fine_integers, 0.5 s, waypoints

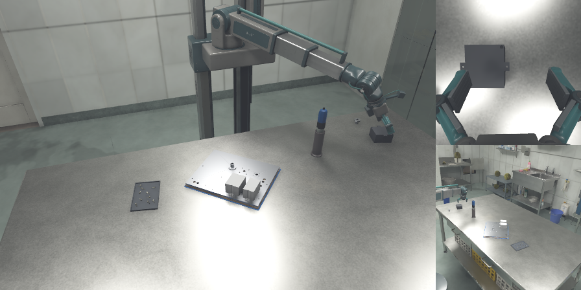R 713 483 89, 13 48 -87, 97 -26 0, 95. Base. Camera 1682 -464 831, -80 19 -57, 25 97 -4
71340,48339,8887,-21949,-16855,-5875,9544,0,0,0

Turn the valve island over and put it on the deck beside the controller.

67372,47830,6506,-20051,-15063,-8724,9543,0,0,0
